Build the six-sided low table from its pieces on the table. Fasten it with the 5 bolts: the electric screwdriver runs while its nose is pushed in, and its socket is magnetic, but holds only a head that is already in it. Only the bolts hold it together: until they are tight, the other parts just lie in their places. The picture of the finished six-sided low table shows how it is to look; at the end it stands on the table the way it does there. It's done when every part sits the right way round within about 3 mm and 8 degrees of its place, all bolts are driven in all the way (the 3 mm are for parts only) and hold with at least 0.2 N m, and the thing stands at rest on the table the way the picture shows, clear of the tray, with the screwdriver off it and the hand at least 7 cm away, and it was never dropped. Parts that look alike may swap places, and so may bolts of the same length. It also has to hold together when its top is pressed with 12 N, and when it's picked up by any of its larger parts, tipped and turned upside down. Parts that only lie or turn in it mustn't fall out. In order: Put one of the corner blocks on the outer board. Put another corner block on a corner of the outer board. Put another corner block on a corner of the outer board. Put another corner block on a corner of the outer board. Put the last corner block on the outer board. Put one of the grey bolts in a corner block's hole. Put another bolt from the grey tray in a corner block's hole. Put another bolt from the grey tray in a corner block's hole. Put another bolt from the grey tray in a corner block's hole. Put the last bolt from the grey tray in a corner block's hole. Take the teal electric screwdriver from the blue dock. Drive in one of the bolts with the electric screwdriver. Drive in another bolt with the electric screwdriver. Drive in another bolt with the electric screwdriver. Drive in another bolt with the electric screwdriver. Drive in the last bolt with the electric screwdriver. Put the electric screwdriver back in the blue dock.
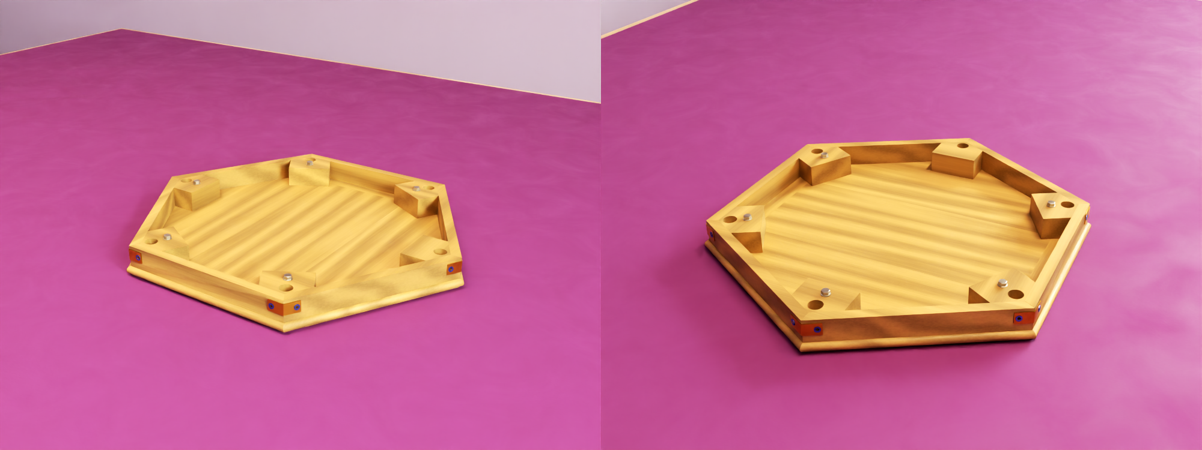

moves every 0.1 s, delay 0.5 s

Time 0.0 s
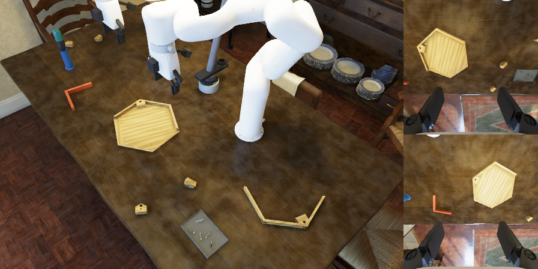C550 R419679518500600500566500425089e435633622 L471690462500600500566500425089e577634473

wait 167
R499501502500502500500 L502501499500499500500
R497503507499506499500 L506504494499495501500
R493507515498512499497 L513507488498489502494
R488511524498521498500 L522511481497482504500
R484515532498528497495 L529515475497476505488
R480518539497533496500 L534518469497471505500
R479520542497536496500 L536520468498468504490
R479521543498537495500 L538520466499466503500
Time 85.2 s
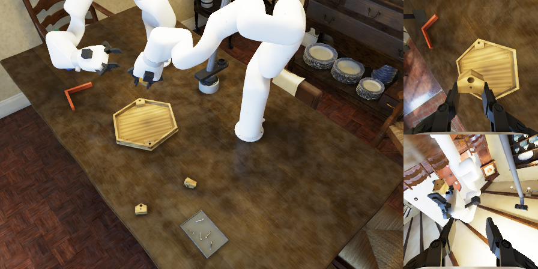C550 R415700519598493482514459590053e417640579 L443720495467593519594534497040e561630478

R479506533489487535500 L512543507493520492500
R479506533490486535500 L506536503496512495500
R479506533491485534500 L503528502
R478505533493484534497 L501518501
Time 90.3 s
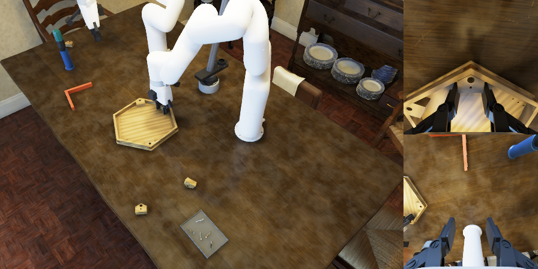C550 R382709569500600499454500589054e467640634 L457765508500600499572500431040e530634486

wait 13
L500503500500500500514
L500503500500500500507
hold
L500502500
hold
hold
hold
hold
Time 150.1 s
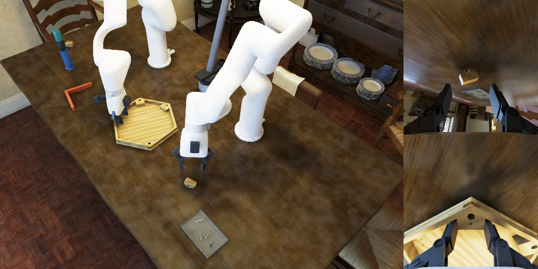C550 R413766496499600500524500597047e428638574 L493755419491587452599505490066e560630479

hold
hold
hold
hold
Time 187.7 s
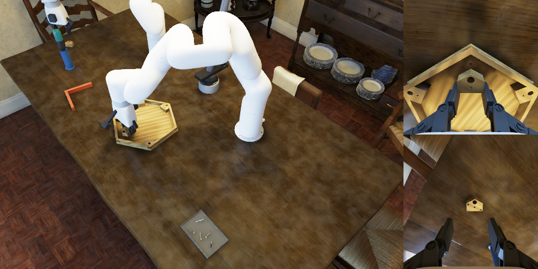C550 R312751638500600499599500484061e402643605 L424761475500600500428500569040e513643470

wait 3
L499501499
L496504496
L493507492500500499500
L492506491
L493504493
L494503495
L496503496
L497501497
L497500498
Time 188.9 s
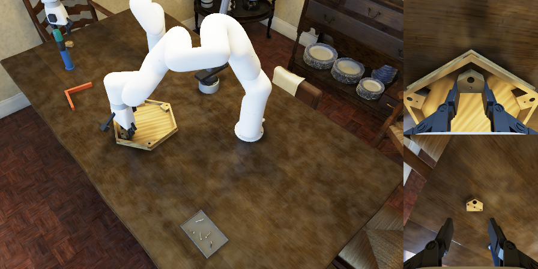C550 R312751638500600499599500485061e402643605 L422763472501600500428501569040e510645469

L498502499
hold
L499502499
hold
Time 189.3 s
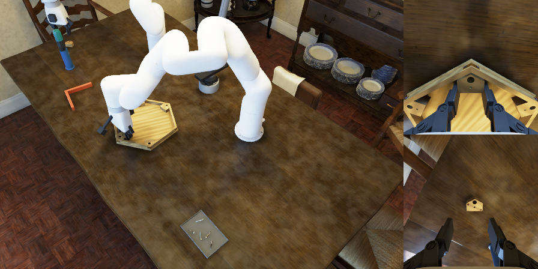C550 R312751638500600499599500485061e402643605 L420764471501600500428500569040e509646468

hold
hold
hold
hold
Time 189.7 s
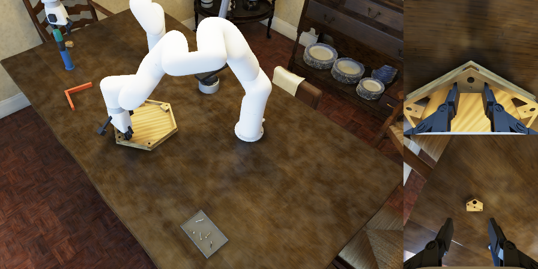C550 R312751638500600499599500485061e402643605 L420765470501600500428500569040e508647468

hold
L500502499
hold
L501502499500500500500
hold
L501503500
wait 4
Le498500505
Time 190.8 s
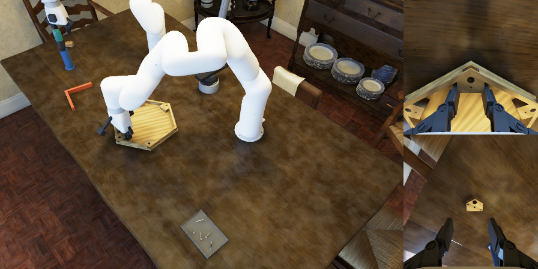C550 R312751638500600499599500485061e402643605 L420765470500600500428500570040e508647468

hold
hold
hold
hold
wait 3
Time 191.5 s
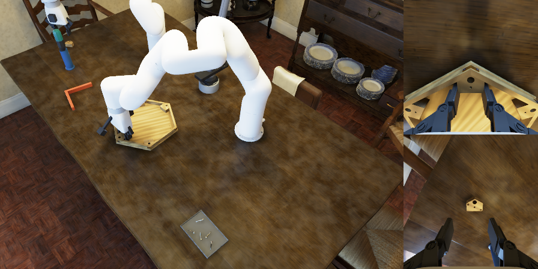C550 R312751638500600499599500485061e402643605 L420765470500600500428500569040e508647469

hold
hold
hold
L501503500500500500514
L501503500500500500507
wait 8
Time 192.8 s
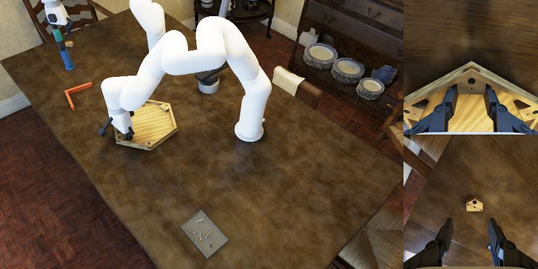C550 R312751638500600499599500485061e402643605 L420766470500600500428500569047e508647469

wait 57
R500501500500496500500
R501502501500488500500
R502504501500479500503
R503505502500471500500
R503505502500466500496
R503505502500465500500
R503505501500465500491
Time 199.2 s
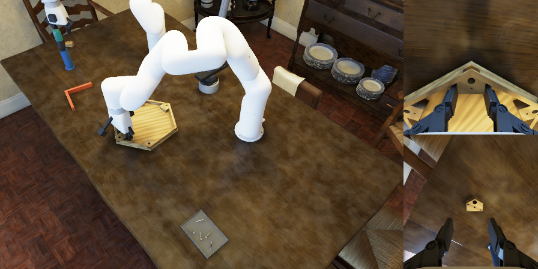C550 R312751638500600499599500487061e402643605 L420766470500600500428500569047e508647469

R502505501500465500500
R502504501500464500496
R502503500500465500500
R502503501500465501500
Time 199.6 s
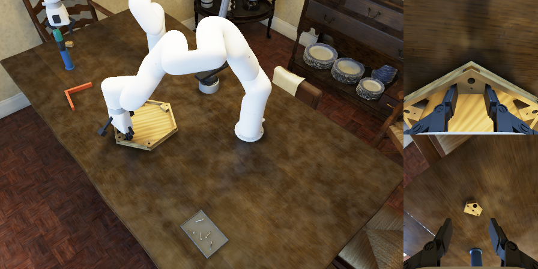C550 R313753639500600499595500532064e402643608 L420766470500600500428500569047e508647469

R501502501500465501500
R501502501500468500500
R500501500500475500500
R500501501500485500500
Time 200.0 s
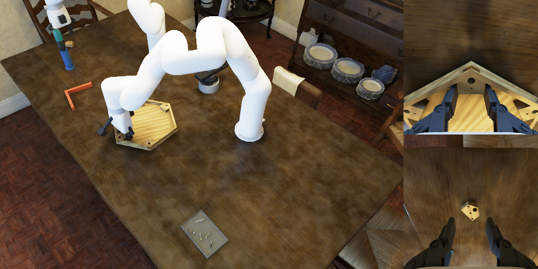C550 R314755639501600500566500575054e402643610 L420766470500600500428500570047e508647469

hold
hold
R500500501500500500500
hold
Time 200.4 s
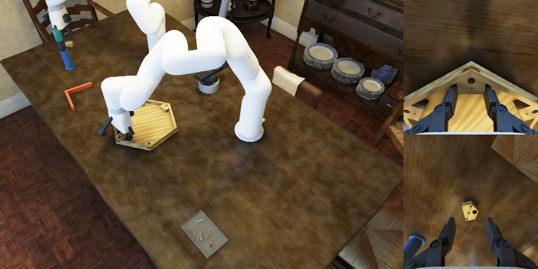C550 R315756639500600500524500597054e403643612 L420766470500600500428500569047e508647469

hold
hold
hold
hold
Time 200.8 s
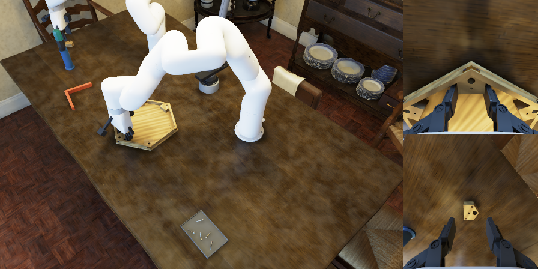C550 R315756640500600500515500599054e403643612 L420766470500600500428500569047e508647469

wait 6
R501501500
R501507500
R501514500500500501500
R501521500
R500523500
R500521500
R500515500
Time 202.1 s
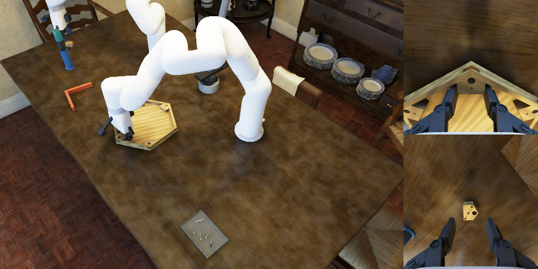C550 R315756640500600500515500599054e403643612 L420766470500600500428500569047e508647469

R500507500
hold
hold
R500500500500500500468
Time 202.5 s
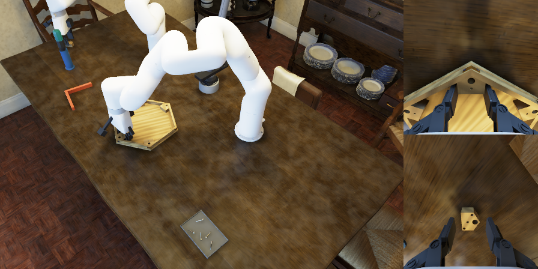C550 R315766639500600500515500599054e399646613 L420766470500600500428500570047e508647469

hold
hold
hold
hold
